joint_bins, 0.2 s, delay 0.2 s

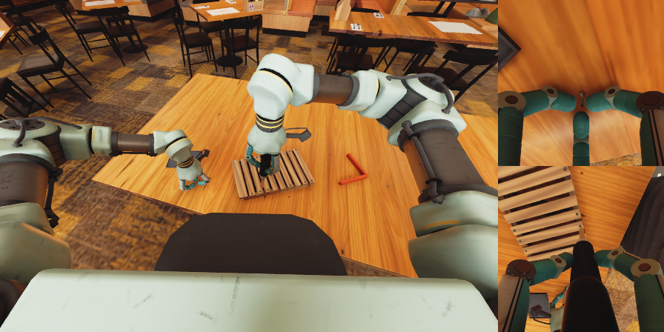R joints 90 20 -81 118 -128 122 86, 390 -36 214, 0 0 -100, -87 50 0, 22, tips 0 -17 146, 20 13 146, -14 7 147. L joints 82 44 -112 108 -127 78 -51, 442 229 -1, 0 0 -100, -13 -99 0, 13, tips 0 15 132, 13 -7 132, -13 -7 132. Torso joints 341. Base. Camera 99 2 606, 59 1 -81, 2 -100 0

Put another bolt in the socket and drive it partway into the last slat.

128 128 128 128 128 128 128 14 128 127 128 128 128 128 128 128 128 128 128 128 128 128 128 128 5 128 126 128 127 128 128 129 128 128 128 128 128 128
